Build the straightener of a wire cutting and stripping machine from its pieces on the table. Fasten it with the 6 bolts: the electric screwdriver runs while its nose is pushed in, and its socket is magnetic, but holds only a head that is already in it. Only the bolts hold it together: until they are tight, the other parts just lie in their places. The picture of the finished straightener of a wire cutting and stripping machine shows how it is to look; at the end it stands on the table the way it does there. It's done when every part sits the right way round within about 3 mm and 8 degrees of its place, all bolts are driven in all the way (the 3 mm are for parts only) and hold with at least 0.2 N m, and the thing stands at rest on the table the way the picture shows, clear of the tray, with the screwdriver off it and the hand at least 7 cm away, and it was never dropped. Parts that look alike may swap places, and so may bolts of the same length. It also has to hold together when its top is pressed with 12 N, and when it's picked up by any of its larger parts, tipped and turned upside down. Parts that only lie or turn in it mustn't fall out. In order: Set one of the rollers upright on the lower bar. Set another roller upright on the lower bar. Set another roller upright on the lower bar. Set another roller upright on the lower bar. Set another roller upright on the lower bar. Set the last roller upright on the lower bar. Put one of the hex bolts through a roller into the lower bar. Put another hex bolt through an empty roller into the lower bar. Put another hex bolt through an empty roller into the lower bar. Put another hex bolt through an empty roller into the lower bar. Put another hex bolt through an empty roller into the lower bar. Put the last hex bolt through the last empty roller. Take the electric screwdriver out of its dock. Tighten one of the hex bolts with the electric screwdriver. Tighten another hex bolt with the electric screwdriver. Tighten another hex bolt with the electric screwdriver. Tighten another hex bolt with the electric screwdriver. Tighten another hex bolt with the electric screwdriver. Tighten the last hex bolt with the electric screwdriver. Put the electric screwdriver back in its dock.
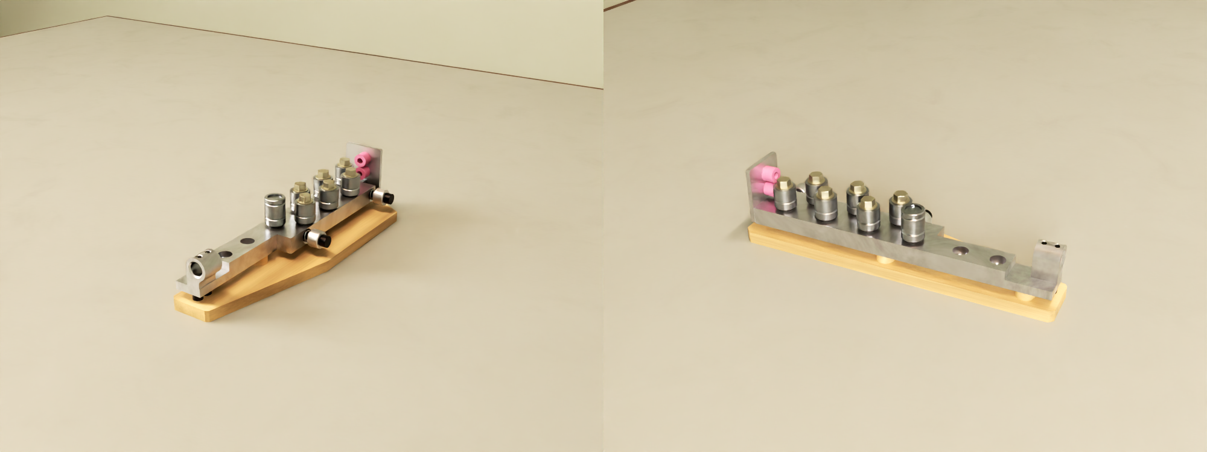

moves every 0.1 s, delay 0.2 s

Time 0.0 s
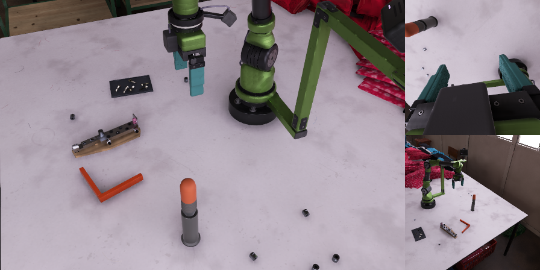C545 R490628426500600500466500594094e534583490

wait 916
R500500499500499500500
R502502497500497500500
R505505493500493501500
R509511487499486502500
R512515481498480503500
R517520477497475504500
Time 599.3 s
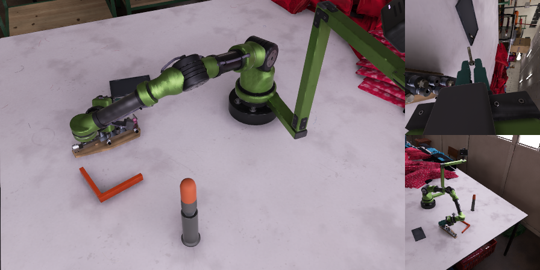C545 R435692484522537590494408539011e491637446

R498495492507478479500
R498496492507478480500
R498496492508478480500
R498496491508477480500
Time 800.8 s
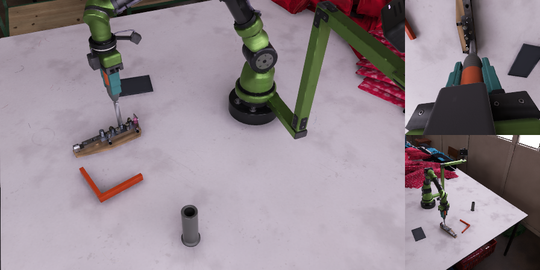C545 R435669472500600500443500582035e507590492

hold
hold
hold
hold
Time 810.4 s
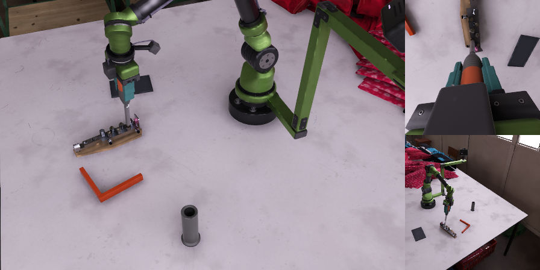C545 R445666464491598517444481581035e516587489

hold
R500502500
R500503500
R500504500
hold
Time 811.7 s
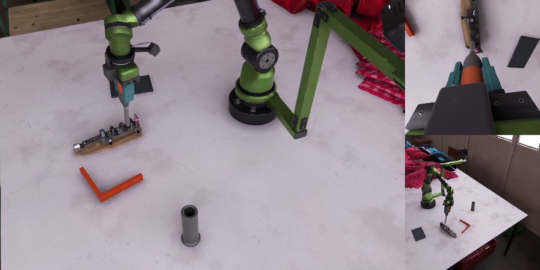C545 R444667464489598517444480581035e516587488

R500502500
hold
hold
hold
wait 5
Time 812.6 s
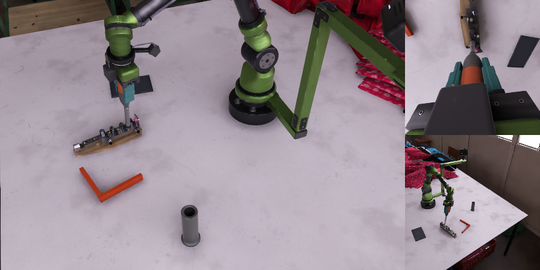C545 R445668464490598518444480580035e516587488

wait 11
R500502501499500499500
R499501502498500499500
R497501504496500498500
R496500507494500497500
R495500509493500496500
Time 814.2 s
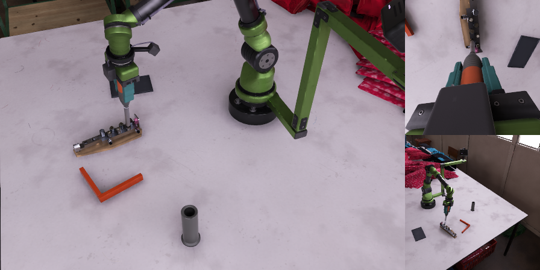C545 R444668465492598515444483581035e516587489

R495500511492500496500
R495501511493500496500
R495501509494500497500
R497501506496500498500
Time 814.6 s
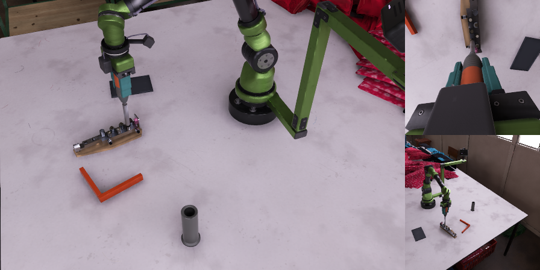C545 R442667469497600505443494582035e514587492

R499501504497500499500
R499502502499500499500
hold
hold
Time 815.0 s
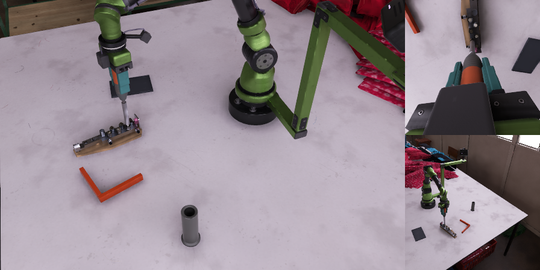C545 R441667471499600500443500582035e513588493

R501501500
hold
hold
hold
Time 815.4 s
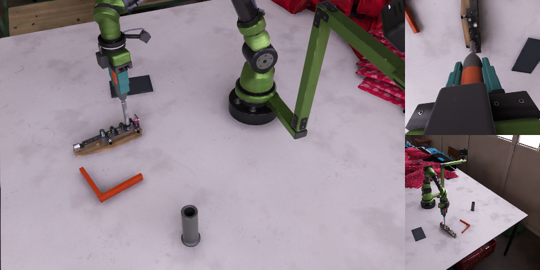C545 R441667471499600500443499582035e513588493

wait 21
R500502500
R500503500
hold
R501503500
R501504500
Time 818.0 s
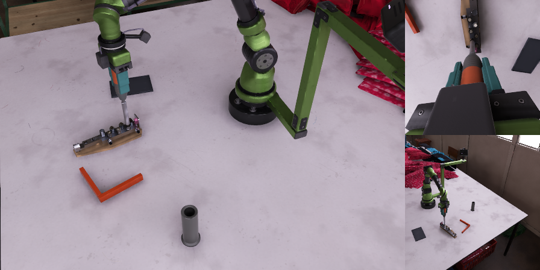C545 R441667471499600500443499582035e513588493

hold
hold
hold
hold
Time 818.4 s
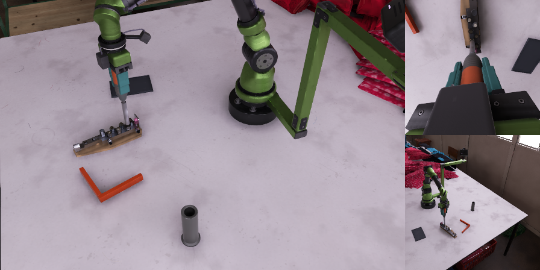C545 R441667471499600500443499582035e513588493

R501504500
hold
hold
hold
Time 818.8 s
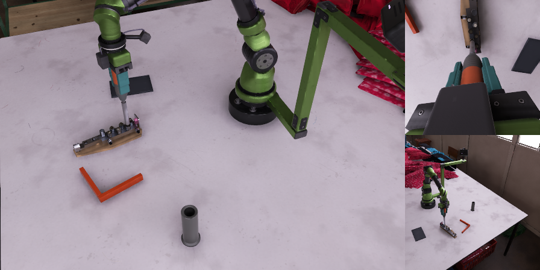C545 R441667471499600500443499582035e513588493

hold
hold
R501504500
hold
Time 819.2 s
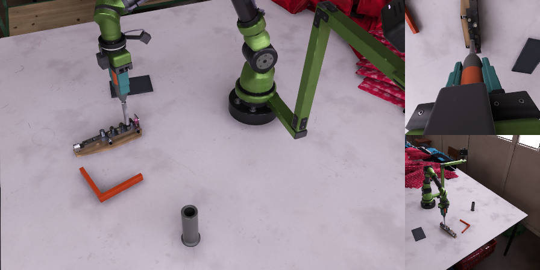C545 R441668471499600500443499582035e513588493

hold
hold
hold
hold
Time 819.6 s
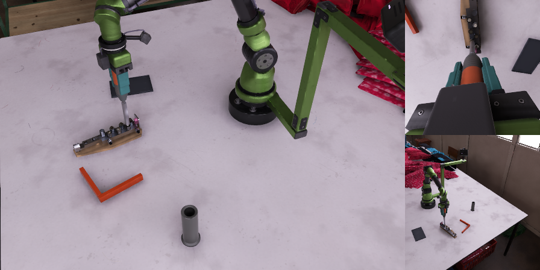C545 R441668471499600500443499582035e513588493

R500504500
hold
R501503500
hold
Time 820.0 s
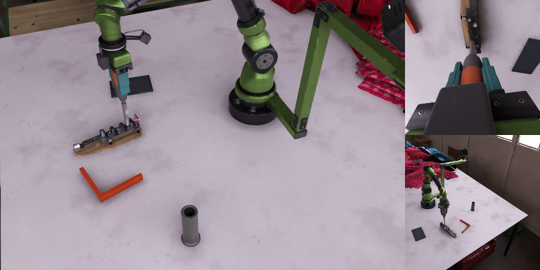C545 R441668471499600500443499582035e513588493

hold
hold
hold
R500504500
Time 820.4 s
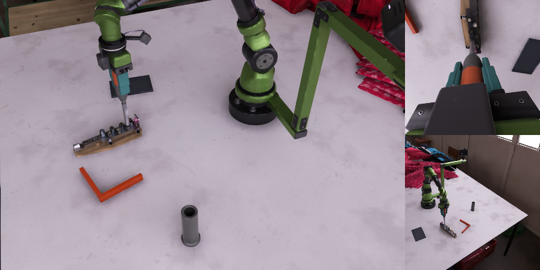C545 R441668471499600500443499582035e513588493

hold
hold
R501503500
hold
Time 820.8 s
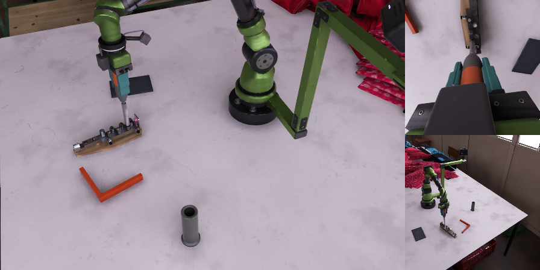C545 R441668471499600500443499582035e513588493

hold
hold
R501503500
hold
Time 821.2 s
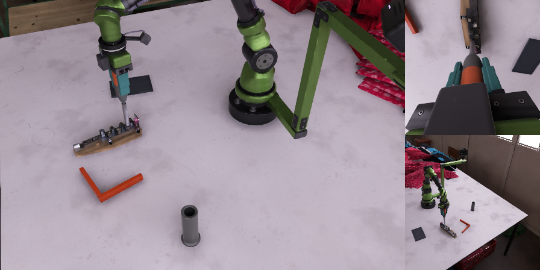C545 R441668471499600500443499582035e513588493

R501503500
hold
hold
R501503500
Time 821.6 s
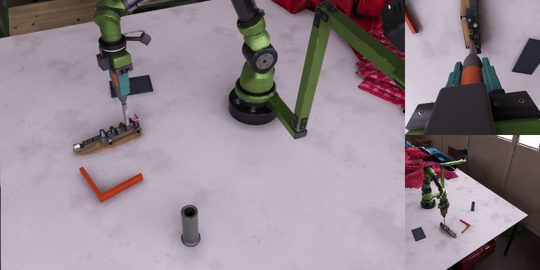C545 R441669471499600500443499582035e513588493

hold
hold
hold
hold
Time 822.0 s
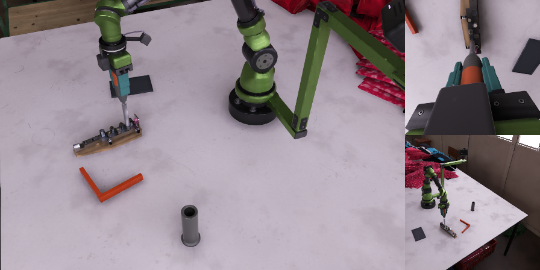C545 R441669471499600500443499582035e513588493

hold
hold
hold
hold
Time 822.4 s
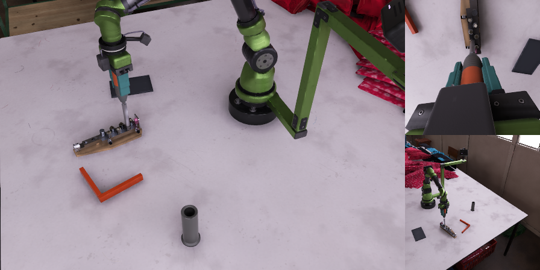C545 R441669471499600500443499582035e513588493

hold
hold
hold
hold
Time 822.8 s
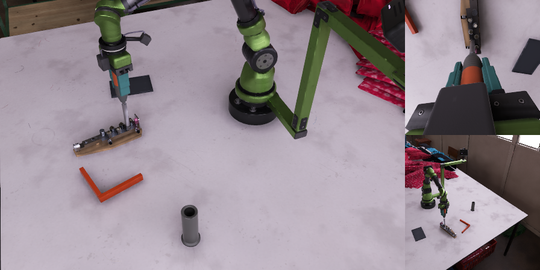C545 R441669471499600500443499582035e513588493

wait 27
R500503499500499500500
R500500500500497500500
R500481500
R500461501
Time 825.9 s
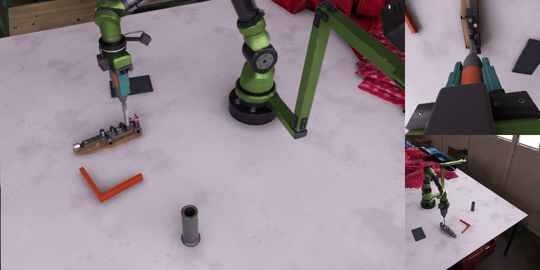C545 R441669471499600500442499582035e513588493

R501465500502500500500
R502487499504501500500
R503506497506501501500
R505515497508502501500
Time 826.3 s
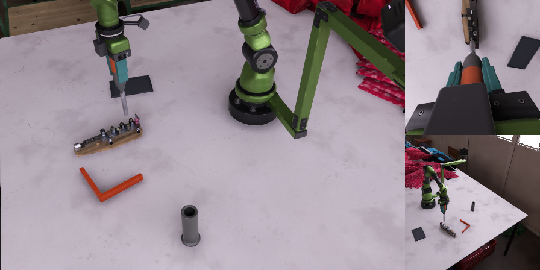C545 R441657471499600502441498581035e515587493

R505514498507501501500
R503509500505501501500
R501503500
R501500500501500500500
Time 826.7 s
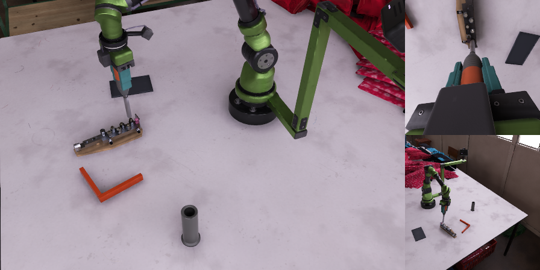C545 R443663470498599512443489581035e515587491

hold
hold
hold
hold
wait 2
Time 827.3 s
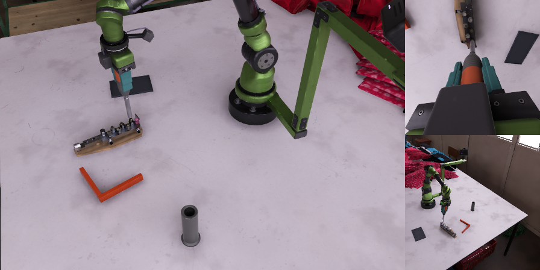C545 R443663470498599514443487581035e515587491

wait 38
R500501502499500500500
R501502504498500500500
R501503504498500500500
R500503503
R500503501
R500502500
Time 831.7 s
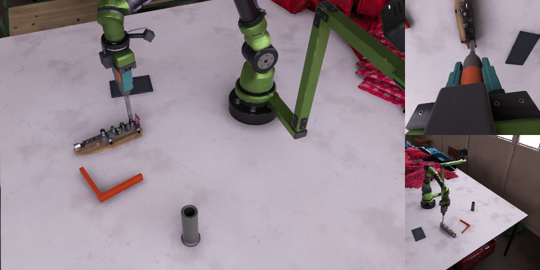C545 R444664471498599512443489582035e515587491

R500502499
R500502499
hold
R500502500
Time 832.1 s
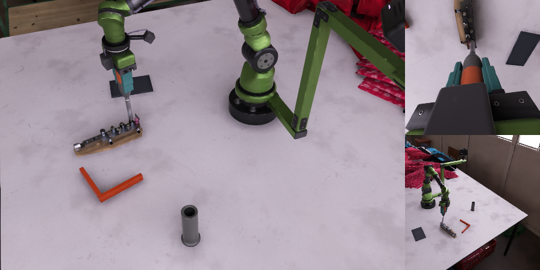C545 R444666471498599511443489581035e515587491

R500503500
R500504501
hold
R501503501
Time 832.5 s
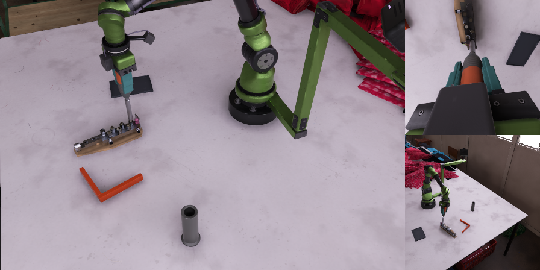C545 R444666471498599511443489581035e515587491

R501504500
hold
R501504500
R500502500
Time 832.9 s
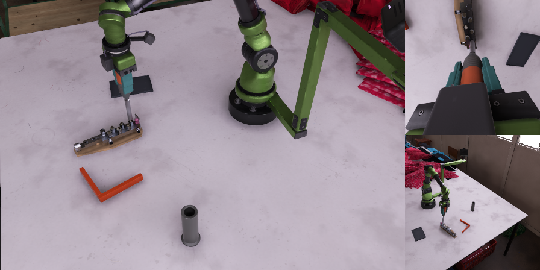C545 R443667471497599512443488581035e515587491

hold
hold
hold
hold
hold
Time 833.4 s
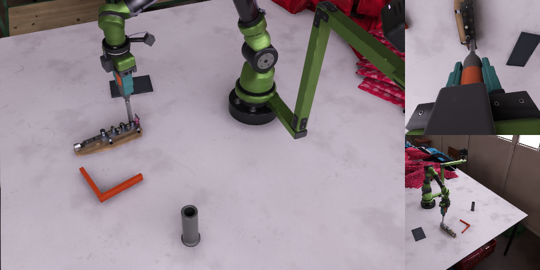C545 R444667471497599512443489581035e515587491

hold
hold
hold
hold
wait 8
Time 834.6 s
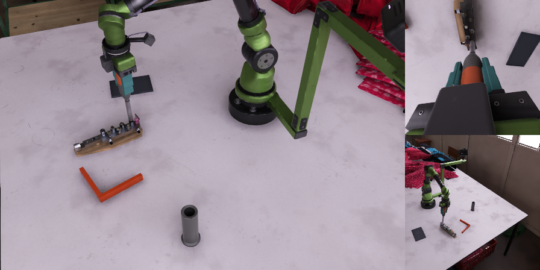C545 R444667471497599512443489581035e515587491

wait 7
R500502502497500499500
R499501505495500498500
R498501508494500498500
R497501509493500498500
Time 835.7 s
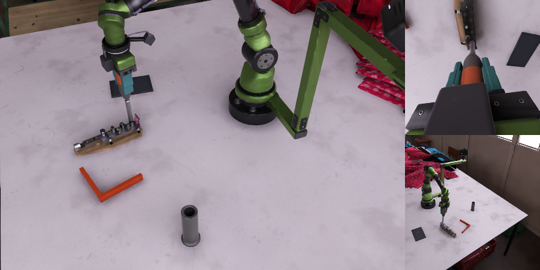C545 R443667472498599510443491582035e515587491

R498501508494500498500
R499502505496500499500
R499502502
hold
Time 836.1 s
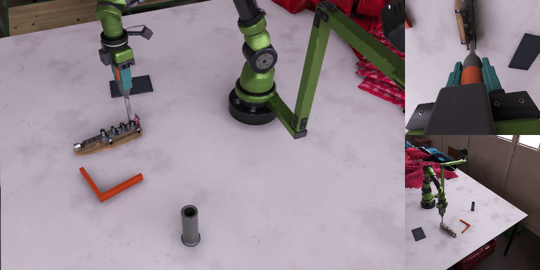C545 R442667475500600502443499582035e514587494

hold
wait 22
R500503500
R500504500
hold
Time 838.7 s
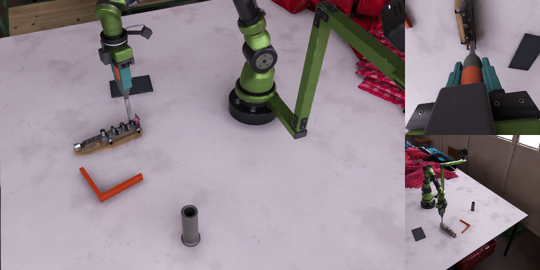C545 R442667476501600501443499582035e514587494

hold
hold
R500504499
hold
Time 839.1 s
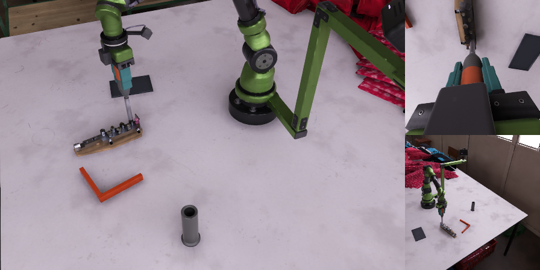C545 R442667476501600501443500582035e514587494

hold
hold
hold
R501504500
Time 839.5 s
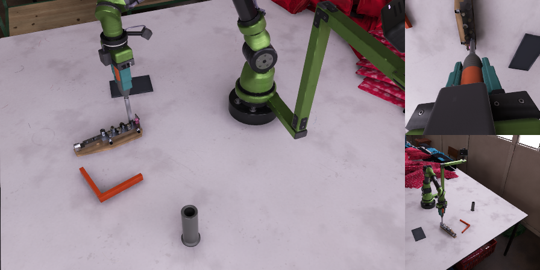C545 R442668476501600501443499582035e514587494

hold
hold
hold
hold
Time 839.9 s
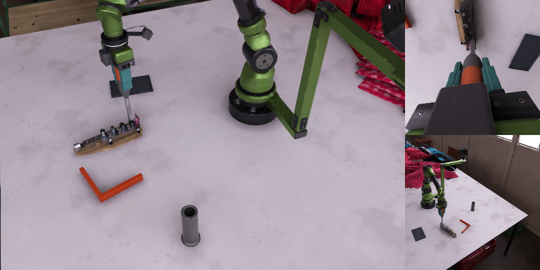C545 R442668476500600501443499582035e514587494

hold
R500504500
hold
hold
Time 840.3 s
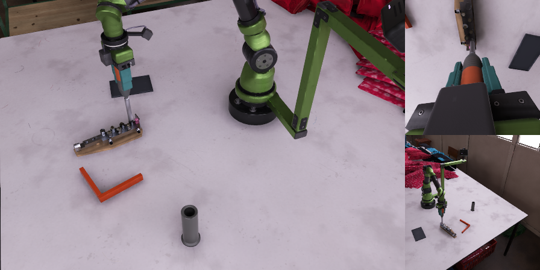C545 R442668476500600501443499582035e514587494

hold
hold
R500504499
hold
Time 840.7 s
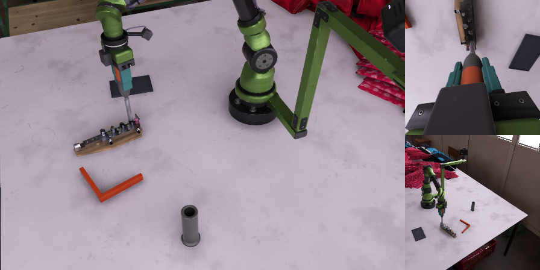C545 R442668476501600501443499582035e514587494

hold
hold
hold
hold
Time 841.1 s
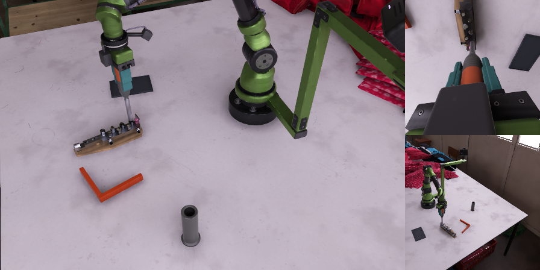C545 R442668476501600501443499582035e514587494

R500504500
hold
hold
hold
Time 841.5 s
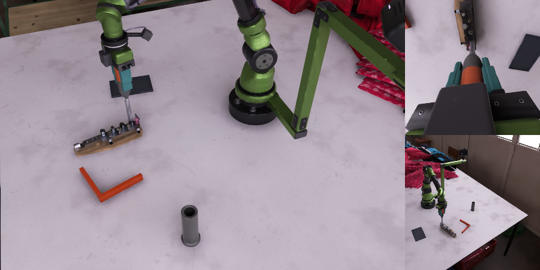C545 R442669476501600501443499582035e514587494

hold
hold
hold
hold
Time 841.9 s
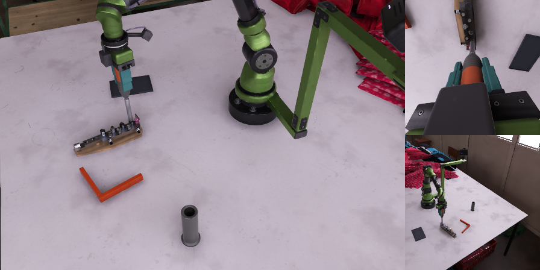C545 R442669476501600501443500582035e514587494

R500504499
hold
hold
hold
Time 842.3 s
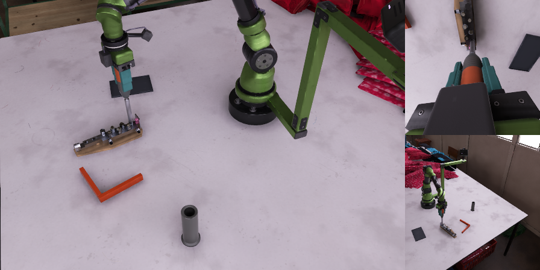C545 R442669476501600501443499582035e514587494

hold
hold
hold
hold
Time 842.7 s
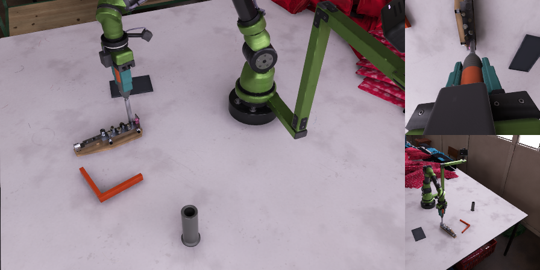C545 R442669476501600501442499582035e514587494

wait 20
R500503500499499500500
R500502500499498500500
R501487500500498500500
R501465499
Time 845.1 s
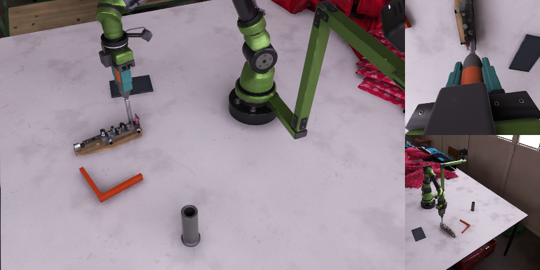C545 R442669476501600501442500581035e514587494

R501460499
R500474500
R499489500
hold
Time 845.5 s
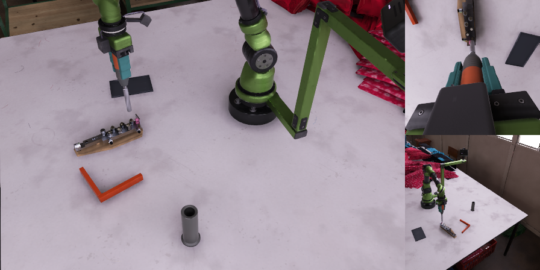C545 R443657476501600501441500581035e516586495

hold
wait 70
R500497500
R501494499
R501491497
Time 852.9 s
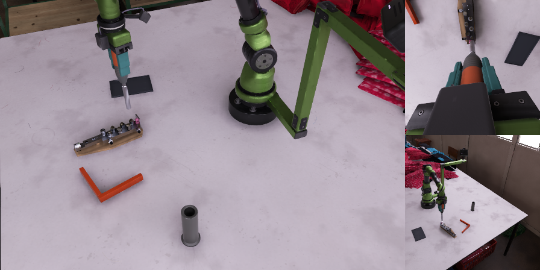C545 R442656476501600501441500581035e517586495

R502490493500499500500
R505489486500497500500
R509489478500496500500
R514489469500495500500
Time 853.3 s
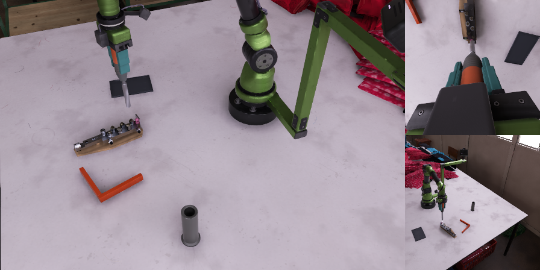C545 R443652473501600501440500580035e517586494

R518489462499494500500
R520489459499493500500
R520490459500492500500
R520491458500492500500
